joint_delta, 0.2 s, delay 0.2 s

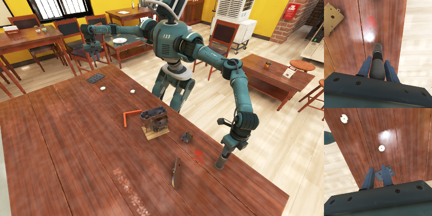R joints 83 60 -68 95 -92 106 -55, 473 -340 256, 0 0 -100, 100 -1 0, 21. L joints 106 80 -122 44 -77 81 -143, 344 729 157, 0 1 -100, -97 26 0, 37. Torso joints 381. Base. Camera 806 777 766, -48 -53 -70, -74 67 1

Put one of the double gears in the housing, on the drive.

R425486471486451411507533 L502499501498498503500514 B500500500
